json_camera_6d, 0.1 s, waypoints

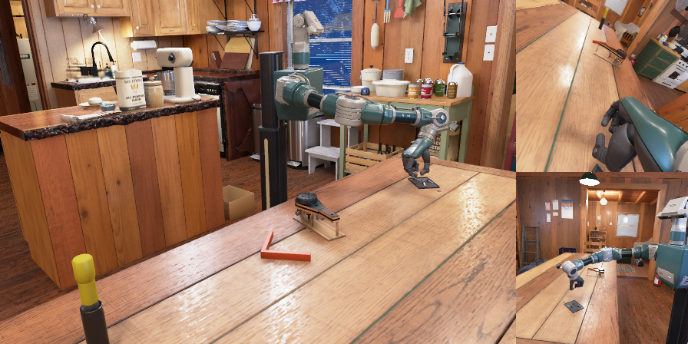R 572 18 1497, 11 98 15, -92 15 -35, 5, tips 18 32 106, 18 62 108, 6 43 74, -10 40 66, -21 39 59. Base. Camera 558, -4 -95 -30
{"arm": {"position": [0.572, 0.018, 1.497], "rotation": [0.370, 0.097, -0.924, -0.923, 0.154, -0.353], "gripper": 0.005, "thumb": [0.018, 0.032, 0.106], "index": [0.018, 0.062, 0.108], "middle": [0.006, 0.043, 0.074], "ring": [-0.010, 0.040, 0.066], "little": [-0.021, 0.039, 0.059]}, "base": [0.000, 0.000, 0.000]}

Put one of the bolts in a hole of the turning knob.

{"arm": {"position": [0.571, 0.019, 1.496], "rotation": [0.376, 0.094, -0.922, -0.920, 0.156, -0.359], "gripper": 0.006, "thumb": [0.018, 0.032, 0.106], "index": [0.018, 0.062, 0.108], "middle": [0.006, 0.044, 0.074], "ring": [-0.010, 0.040, 0.067], "little": [-0.021, 0.039, 0.060]}, "base": [0.015, 0.075, 0.000]}
